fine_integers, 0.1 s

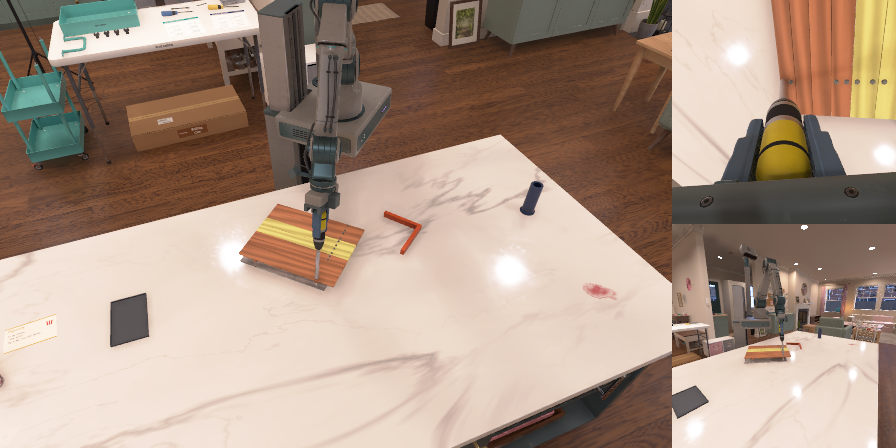R 229 -513 187, 5 -31 -95, 0 95 -31, 32. Base. Camera 631 -1258 1047, -30 64 -70, 91 42 -1
22925,-51262,18714,-163,30532,-4839,3196,0,0,0

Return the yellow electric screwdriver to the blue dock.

22829,-50452,18188,-175,30429,-5400,2196,-8,-5,2
